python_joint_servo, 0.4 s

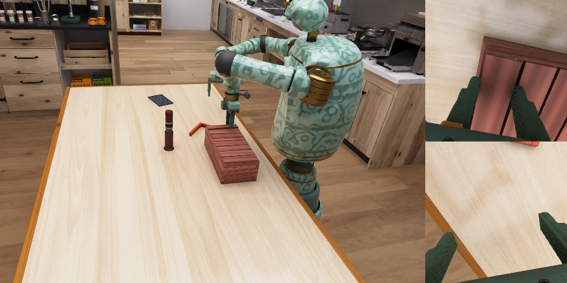R joints 80 64 -83 114 -133 102 -80, 428 -310 913, 0 0 -100, 99 14 0, 96. L joints 106 -7 -120 97 -102 74 -81, 348 -52 876, -4 9 -100, -36 93 10, 37. Torso joints 322. Base. Camera 312 1309 1575, 7 -86 -51, -99 -12 7
right.servo_j([1.388, 1.120, -1.451, 1.995, -2.320, 1.784, -1.390])
right.gripper.move(0.096)
left.servo_j([1.854, -0.129, -2.097, 1.695, -1.773, 1.296, -1.411])
left.gripper.move(0.037)
torso.move(0.322)
base.move(0.000, 0.000, 0.000)

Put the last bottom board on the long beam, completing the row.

left.servo_j([1.853, -0.130, -2.098, 1.692, -1.772, 1.296, -1.414])
left.gripper.move(0.052)
